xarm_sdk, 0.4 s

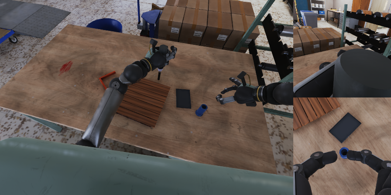R 502 -294 243, 41 51 -76, 76 -64 -2, 14, tips 0 -17 129, 23 103 129, 0 15 130, -23 103 129. L 642 -41 372, 77 -64 1, -64 -77 2, 0, tips 0 1 139, 23 32 52, 0 17 77, -23 34 48. Base. Camera 123 6 769, 51 7 -86, 14 -99 0
right.set_servo_cartesian([501.9, -293.7, 243.2, -178.2, -40.8, 48.8])
right.set_gripper_position(96)
right.move_thumb(0.0, -17.1, 128.9)
right.move_index(23.0, 102.7, 128.9)
right.move_middle(0.0, 14.9, 130.2)
right.move_ring(-23.0, 102.5, 129.1)
left.set_servo_cartesian([642.0, -40.9, 372.4, 74.9, -88.8, 65.3])
left.set_gripper_position(0)
left.move_thumb(0.0, 1.4, 138.6)
left.move_index(23.0, 31.5, 52.4)
left.move_middle(0.0, 17.1, 76.8)
left.move_ring(-23.0, 34.2, 48.2)
base.move(0.0, 0.0, 0.0)

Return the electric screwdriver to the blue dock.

right.set_servo_cartesian([501.1, -293.3, 242.9, -178.3, -40.8, 48.8])
right.move_thumb(0.0, -17.5, 128.9)
right.move_index(23.0, 103.3, 128.3)
right.move_middle(0.0, 14.6, 130.2)
left.set_servo_cartesian([641.1, -40.4, 373.0, 91.0, -88.7, 49.3])
left.move_thumb(0.0, -13.3, 132.3)
left.move_index(20.0, -9.6, 20.8)
left.move_middle(3.0, -10.9, 20.8)
left.move_ring(-20.0, -11.8, 19.3)
base.move(-6.2, -22.0, -7.5)
